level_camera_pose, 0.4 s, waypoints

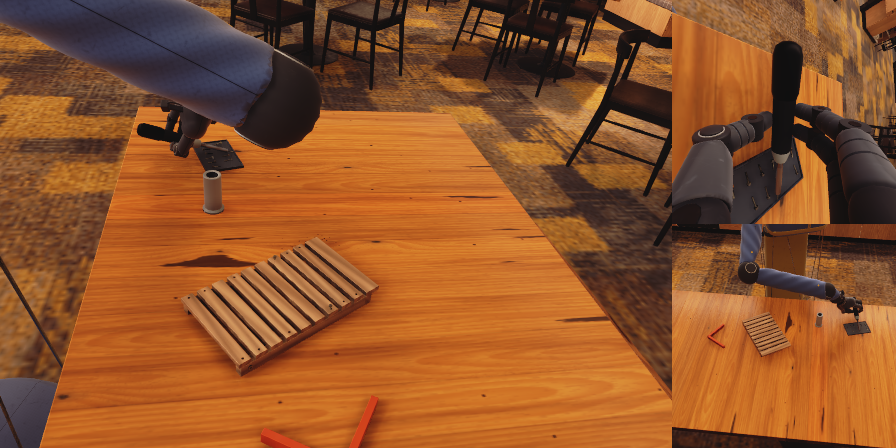R -333 642 1204, -51 71 49, -7 -60 80, 23, tips 0 -24 176, 15 21 178, -15 21 178. Base. Camera 708, 6 58 81, 100 -10 0
R417661551449571549493440580023t500500500i500500500m500500500 B500500500

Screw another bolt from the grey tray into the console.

R411658548448563558499432573009t500521491i500485494m500482493
